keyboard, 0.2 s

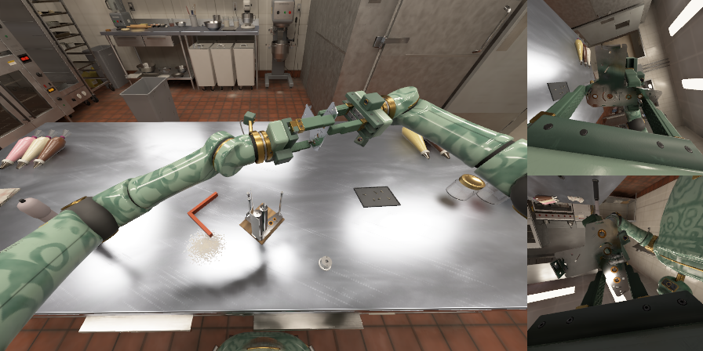R 142 198 351, -94 0 -35, 34 23 -91, 37. L 119 229 351, 94 1 35, 18 -87 -46, 102. Base. Head 0 46. Camera 578, 0 72 69, 100 0 0

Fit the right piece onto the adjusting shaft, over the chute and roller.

R> x36 L> d2 f1
